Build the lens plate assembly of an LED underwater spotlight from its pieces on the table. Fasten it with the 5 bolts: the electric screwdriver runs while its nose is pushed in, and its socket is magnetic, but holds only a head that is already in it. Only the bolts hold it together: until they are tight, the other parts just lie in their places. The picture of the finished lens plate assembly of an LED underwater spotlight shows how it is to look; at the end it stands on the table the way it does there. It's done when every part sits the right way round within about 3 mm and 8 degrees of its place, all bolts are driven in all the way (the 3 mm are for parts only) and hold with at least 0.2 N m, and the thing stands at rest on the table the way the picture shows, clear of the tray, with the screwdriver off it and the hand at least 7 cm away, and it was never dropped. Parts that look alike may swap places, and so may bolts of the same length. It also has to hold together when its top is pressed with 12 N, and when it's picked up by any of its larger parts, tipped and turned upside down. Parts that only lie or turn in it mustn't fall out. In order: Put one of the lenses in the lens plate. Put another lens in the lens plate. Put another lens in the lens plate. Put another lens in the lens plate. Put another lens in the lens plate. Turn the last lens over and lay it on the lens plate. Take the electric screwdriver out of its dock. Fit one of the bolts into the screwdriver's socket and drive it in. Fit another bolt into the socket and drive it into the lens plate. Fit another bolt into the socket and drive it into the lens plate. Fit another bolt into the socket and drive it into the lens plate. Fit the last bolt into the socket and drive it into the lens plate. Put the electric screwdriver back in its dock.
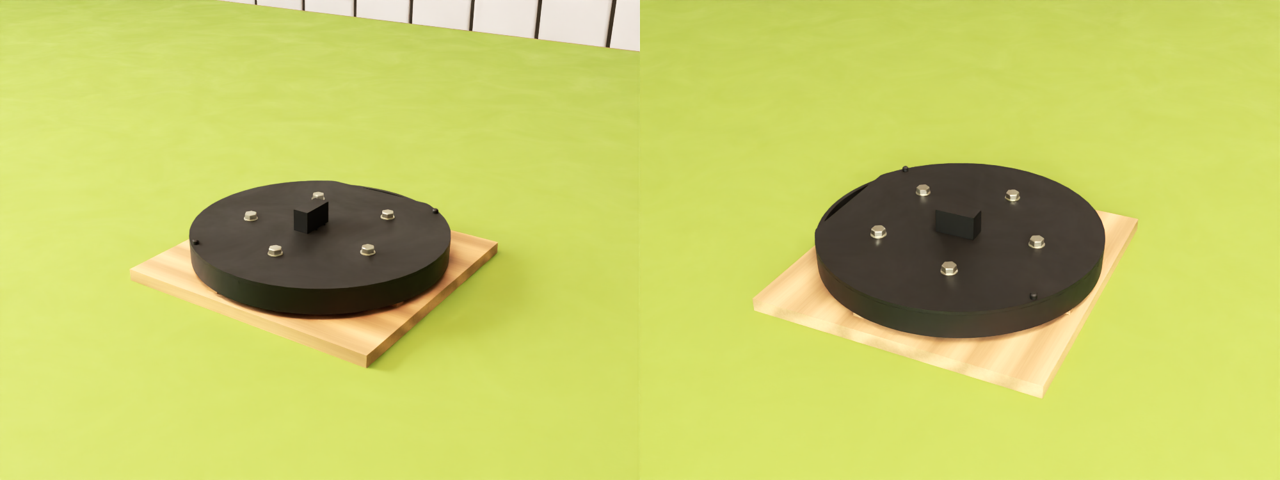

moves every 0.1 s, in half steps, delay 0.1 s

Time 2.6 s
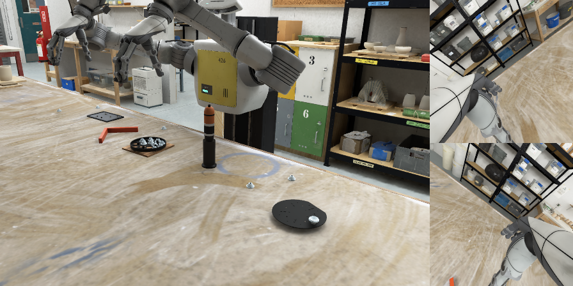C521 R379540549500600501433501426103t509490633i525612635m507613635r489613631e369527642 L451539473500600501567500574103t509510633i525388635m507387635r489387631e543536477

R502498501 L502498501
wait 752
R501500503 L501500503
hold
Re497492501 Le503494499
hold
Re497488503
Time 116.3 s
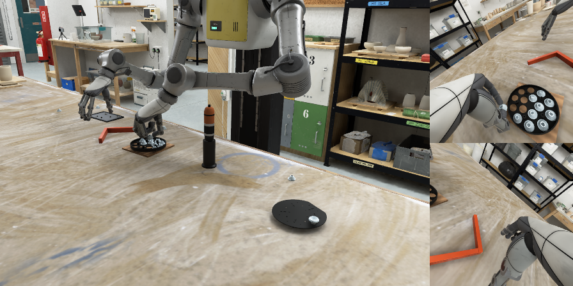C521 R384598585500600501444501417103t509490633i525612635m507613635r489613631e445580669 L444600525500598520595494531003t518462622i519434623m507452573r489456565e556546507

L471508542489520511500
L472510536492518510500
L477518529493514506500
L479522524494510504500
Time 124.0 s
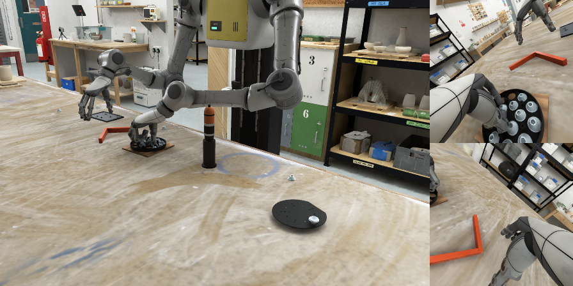C521 R384598585500600501444501417103t509490633i525612635m507613635r489613631e445580669 L436611535486599509598512516004t517463622i519432623m507452573r489456565e554557518

Lt499504500i499497500
Lt499506500i500497500
Lt499506500i500498500
hold
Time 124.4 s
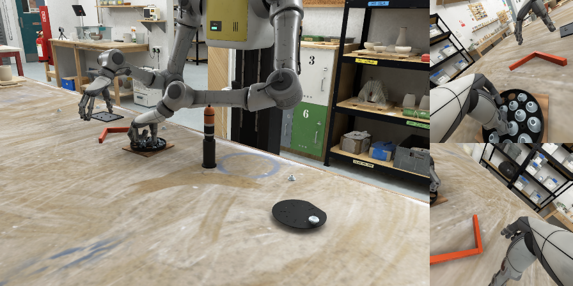C521 R384598585500600501444501417103t509490633i525612635m507613635r489613631e445580669 L436611535486599509598512516010t517467622i519429623m507452573r489456565e554557518

hold
Li500501500
hold
L502494501
L502488501e496490490
L506478502
L508474506t499502500i499498500m500501503r500501502
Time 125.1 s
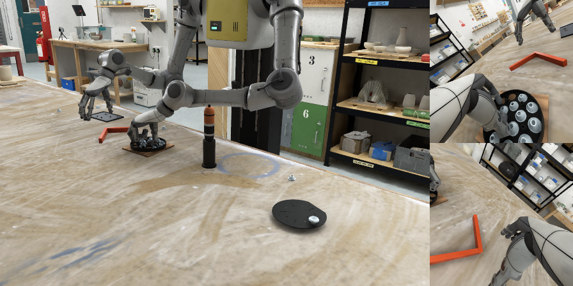C521 R384598585500600501444501417103t509490633i525612635m507613635r489613631e445580669 L436610535486599509598512516012t516469622i519430623m507452573r489456565e554556516

L512474507t499503500i499496500m500501505r500501504
L515476511m500500505r500501504
L513480510m500500504r500500503
L511484509r500500502
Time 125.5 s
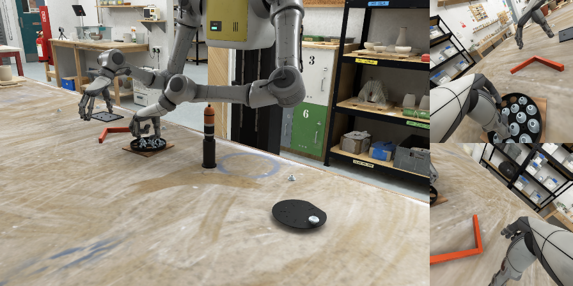C521 R384598585500600501444501417103t509490633i525612635m507613635r489613631e445580669 L438605537486599509598512516016t516472622i518426623m507453578r490457569e556555515

L508486506
L507490503m500500501
L506494502
hold
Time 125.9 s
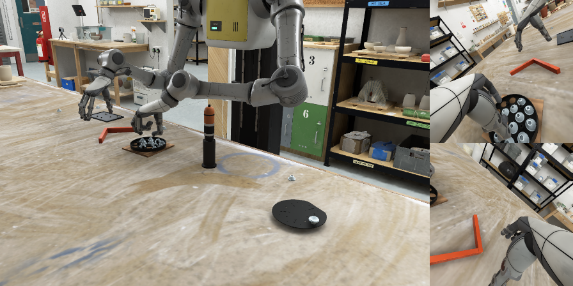C521 R384598585500600501444501417103t509490633i525612635m507613635r489613631e445580669 L440603538486599509598512516016t516472622i518426623m507453580r490457571e557554514

hold
hold
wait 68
L511496500501498503500
L524494499502494505500
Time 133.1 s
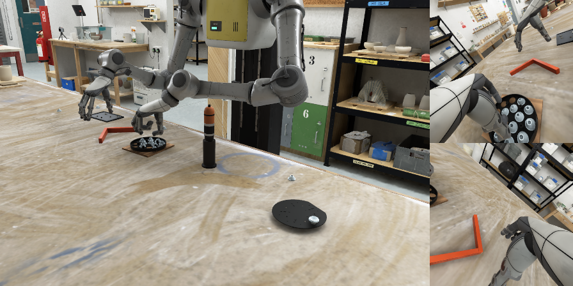C521 R384598585500600501444501417103t509490633i525612635m507613635r489613631e445580669 L440603538486599509598513517016t516472622i518426623m507453580r490457571e558555515

L541492500503490508500
L554490501504488512500
L572488500506484518500
L588488498507478520500
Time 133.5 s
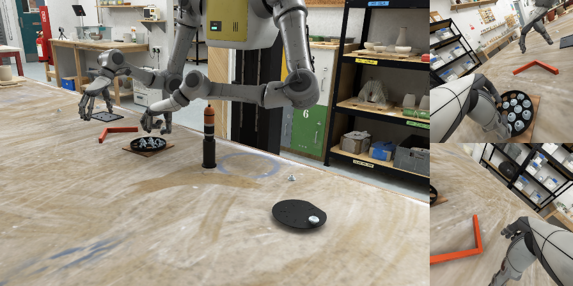C521 R384598585500600501444501417103t509490633i525612635m507613635r489613631e445580669 L451600537476597511594520526016t516472622i518426623m507453580r490457571e573559520

L601488497508476523500
L606488495507474525500
L609488494509474525500
L610486496509474525500
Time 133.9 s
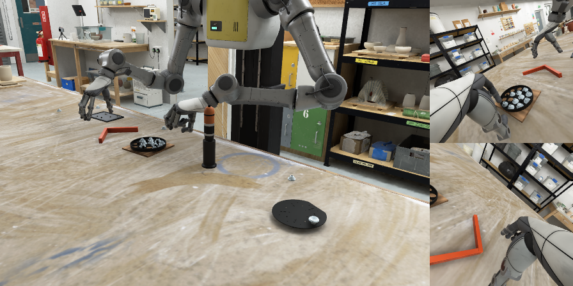C521 R384598585500600501444501417103t509490633i525612635m507613635r489613631e445580669 L472597536459590511584533544016t516472622i518426623m507453580r490457571e601563539

L607486497507474525500
L607486497507472525500
L606486496509472525500
L603486493507472525500
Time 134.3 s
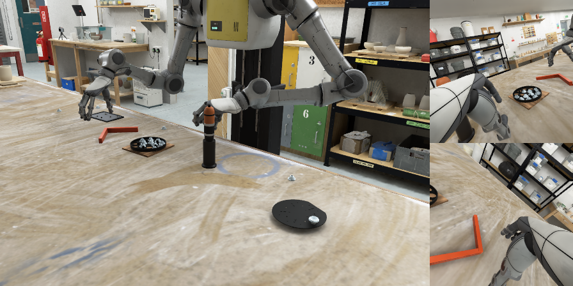C521 R384598585500600501444501417103t509490633i525612635m507613635r489613631e445580669 L493594535442581507567543560016t516472622i518426623m507453580r490457571e624561569

L602490480507474514500
L596496467506474500500
L584504449505476487500e540460514
L575510436504478476500
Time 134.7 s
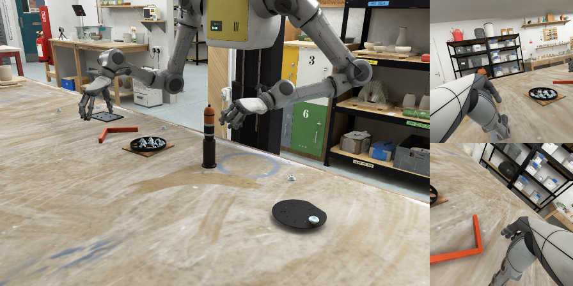C521 R384598585500600501444501417103t509490633i525612635m507613635r489613631e445580669 L513593528439580500554541573016t516472622i518426623m507453580r490457571e634554585

L570510427505480467500
L570510425506480466500
L570510427506480466500
L571508430506480466500
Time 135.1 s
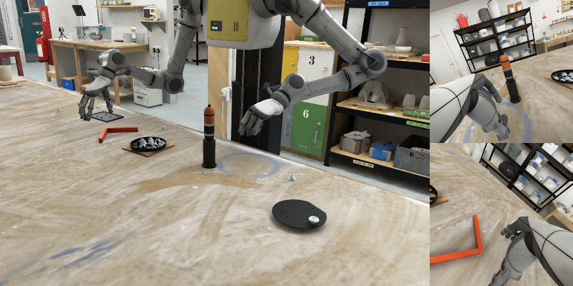C521 R384598585500600501444501417103t509490633i525612635m507613635r489613631e445580669 L528596512459591497551526582016t516472622i518426623m507453580r490457571e640544571

L566506430505482467500
L564508431505482467500e507448421
L559510436505484467500
L553510442503484471500
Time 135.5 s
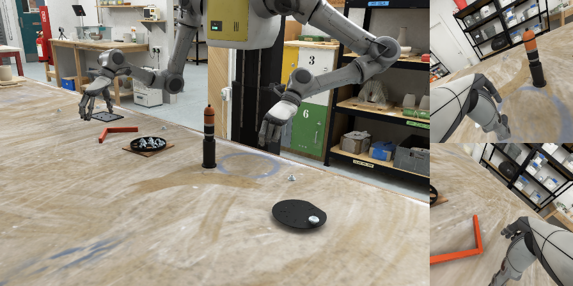C521 R384598585500600501444501417103t509490633i525612635m507613635r489613631e445580669 L542598498481598497545511589016t516472622i518426623m507453580r490457571e643533556

L548510448505486474500
L541510454503488477500
L532514459503490482500
L525520467501494487500
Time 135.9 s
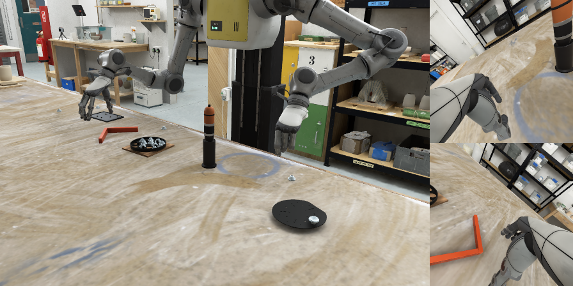C521 R384598585500600501444501417103t509490633i525612635m507613635r489613631e445580669 L551601488496600499538502593016t516472622i518426623m507453580r490457571e641528547

L515522476500496494500
L508524486499498497500
L503520493
L502512496
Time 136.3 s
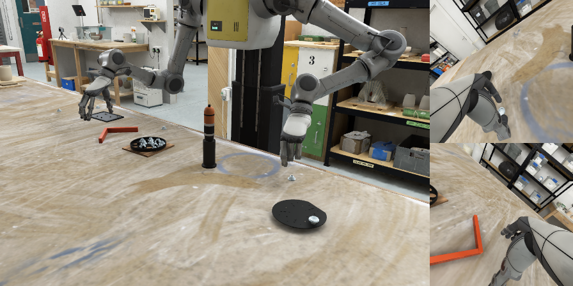C521 R384598585500600501444501417103t509490633i525612635m507613635r489613631e445580669 L553606484499600499537501593016t516472622i518426623m507453580r490457571e639531546

L503506499
hold
hold
hold
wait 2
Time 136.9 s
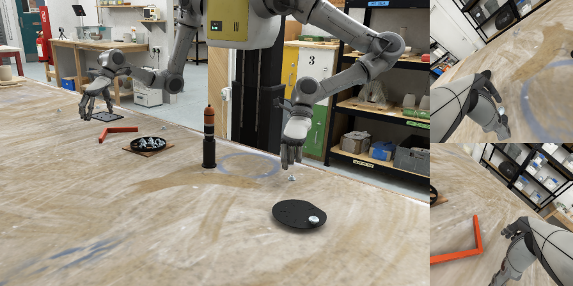C521 R384598585500600501444501417103t509490633i525612635m507613635r489613631e445580669 L554607483499600499537501593016t516472622i518426623m507453580r490457571e639531547

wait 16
L503500499
L505506493
L507512488
L509516484
L510518482e495500491
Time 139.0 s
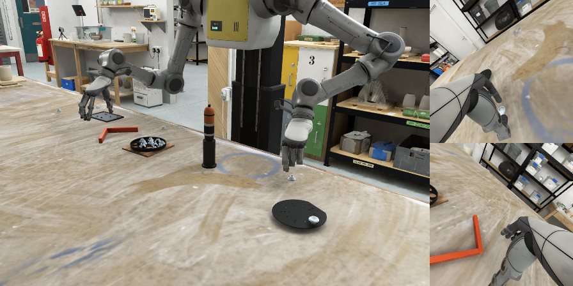C521 R384598585500600501444501417103t509490633i525612635m507613635r489613631e445580669 L555609481499600499537501593016t516472622i518426623m507453580r490457571e638532546

L509518484
L507514488
L504514491
L502512496
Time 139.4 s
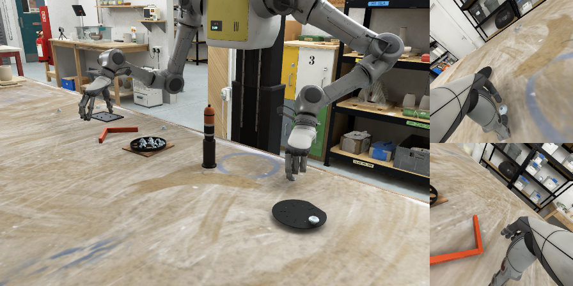C521 R384598585500600501444501417103t509490633i525612635m507613635r489613631e445580669 L557613478499600499537501593016t516472622i518426623m507453580r490457571e637533545

L500508500
hold
hold
hold
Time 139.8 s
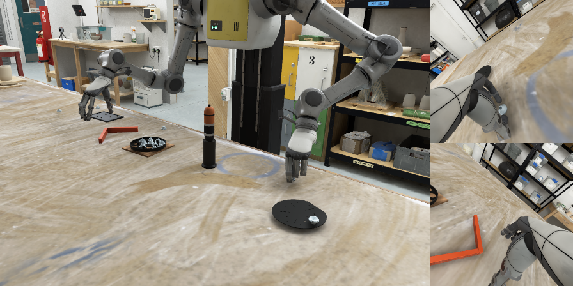C521 R384598585500600501444501417103t509490633i525612635m507613635r489613631e445580669 L557615477499600499537501593016t516473622i517427623m507453580r490457571e637534545

Li499499501
hold
Lt500499501i500501501
L501502503t501495500i501504500
Li501505500
Lt501495500
Lt501495500i500505500
Lt501495500
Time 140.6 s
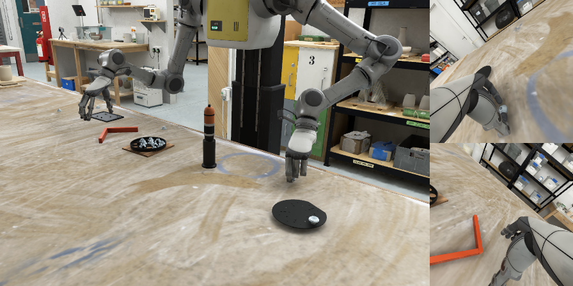C521 R384598585500600501444501417103t509490633i525612635m507613635r489613631e445580669 L556615477499600499537501593009t517467622i518430623m507453580r490457571e637534545

Li500504500
Lt500499500i500501500
Lt500497499i501504499m500500498r500500498
Lt500497499m500500496r500500497
Lr500500497
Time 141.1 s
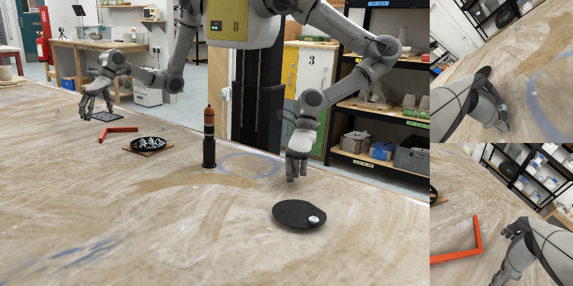C521 R384598585500600501444501417103t509490633i525612635m507613635r489613631e445580669 L556615477499600499537501593005t517464622i518432623m507453578r490457569e637534545

Lm500500497r500500497
Lm500500497r500500497
Lm500500497
Lm500500497r500499498
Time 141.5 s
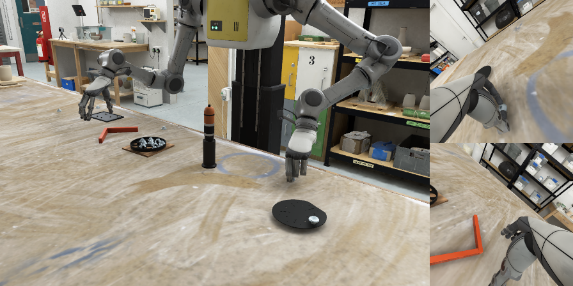C521 R384598585500600501444501417103t509490633i525612635m507613635r489613631e445580669 L557615477499600499537501593005t517464622i519432623m507453574r490457566e637534545

Lm500499498
Lr500499499
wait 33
L500498504
L500490504i500503499
L500478504
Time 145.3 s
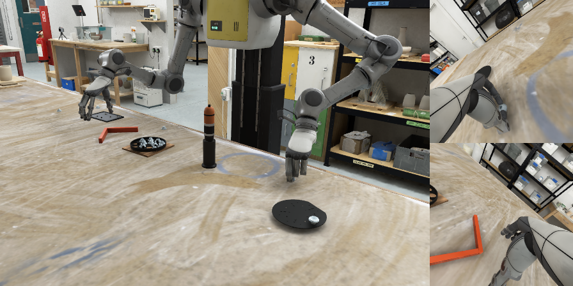C521 R384598585500600501444501417103t509490633i525612635m507613635r489613631e445580669 L556615477499600499537501593005t517464622i519433623m507452572r490455564e637534545

L500460504500502500500
L494450508499508497500t501498500m500500501
L483456519496518494500t501498500
L473466528492526492500t501498500r500500501
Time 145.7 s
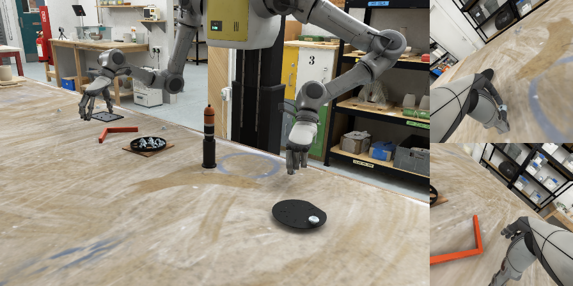C521 R384598585500600501444501417103t509490633i525612635m507613635r489613631e445580669 L556607478500600498540501592005t517464622i518433623m507452572r490455564e639527543

L469474533493532491500t501498499
L466478535493534491500
L465478537491536490500
L465478537491536490500
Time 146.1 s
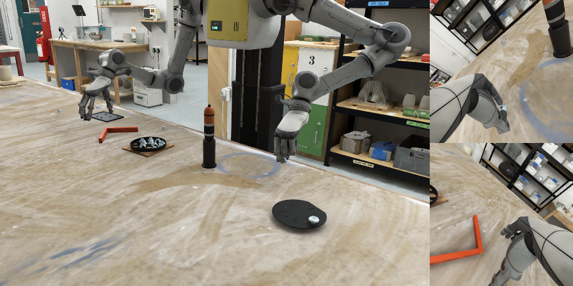C521 R384598585500600501444501417103t509490633i525612635m507613635r489613631e445580669 L549602485506599492560503580005t517464622i518433623m507452573r489455565e639523539

L467476538493536491500t501498500e493472471
L466478540493534491500t501498500
L467478538492534492500t501498500
L467480538492536492500t501498499
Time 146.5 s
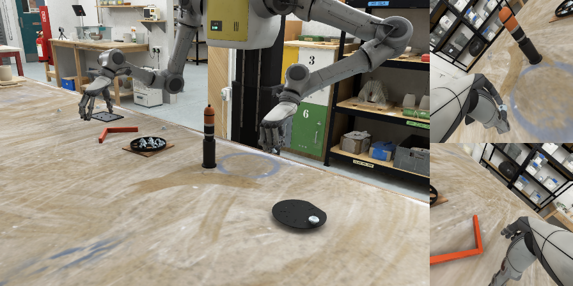C521 R384598585500600501444501417103t509490633i525612635m507613635r489613631e445580669 L542598492511598483579502562005t517464622i518433623m507452573r489455565e638519534

L467480536493536491500
L466478535493536491500
L466476535493536491500
L467476536493534491500
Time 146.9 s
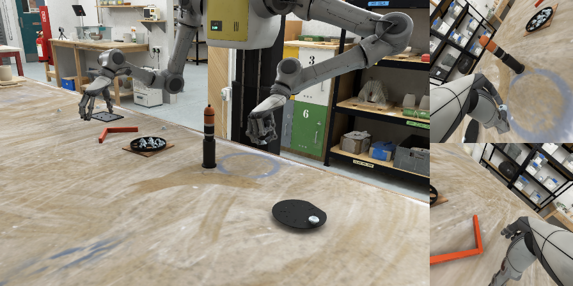C521 R384598585500600501444501417103t509490633i525612635m507613635r489613631e445580669 L535593499512596474592499539005t517464622i518433623m507452573r489455565e635515529

L467476538491534490500
L466476540491536490500
L466478540493536491500
L465478537495534491500
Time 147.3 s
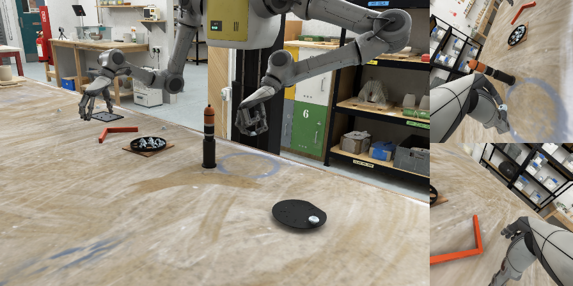C521 R384598585500600501444501417103t509490633i525612635m507613635r489613631e445580669 L528589507511593465599494515005t517464622i518433623m507452573r489455565e630514523

L457482536497536492500t501498500
L444488535499536491500t501498500
L427498530506534492500t501498500
L413508526514534493500t501497499
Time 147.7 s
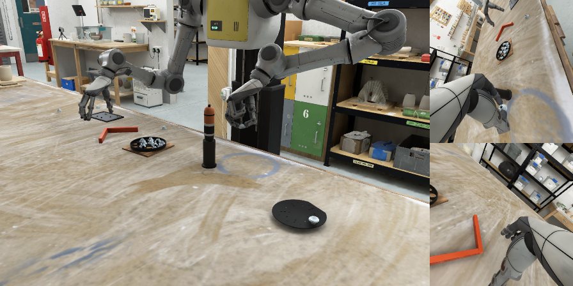C521 R384598585499600501444501417103t509490633i525612635m507613635r489613631e445580669 L517586514508592460599487489004t517463622i518433623m507452573r489455565e620517514

L405514521518532494500
L403516520519532495500
L404516523519532495500t501498499
L405514525519530495500t501498499
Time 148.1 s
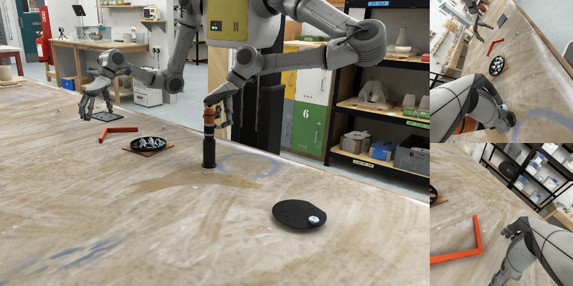C521 R384598585500600501444501417103t509490633i525612635m507613635r489613631e445580669 L498590518504595470592485465004t517463622i518433623m507452573r489455565e600523503

L402514526519530495500
L400512526519530495500t501498500
L398512522519532495500t501498500
L400514521518530494500i500503500
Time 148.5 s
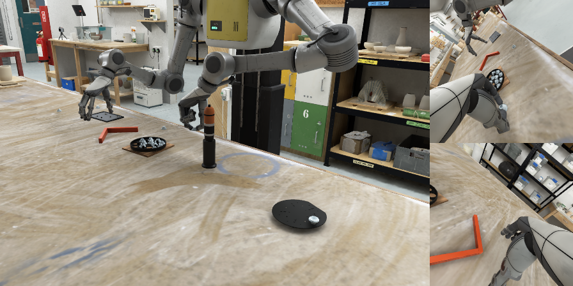C521 R384598585499600501444501417103t509490633i525612635m507613635r489613631e445580669 L477594524503598482581487443004t518463622i518433623m507452573r489455565e575524496

L400514521518530494500
L402514522518530494500
L405514519518530494500t500497499i500504499
L411514517517528496500
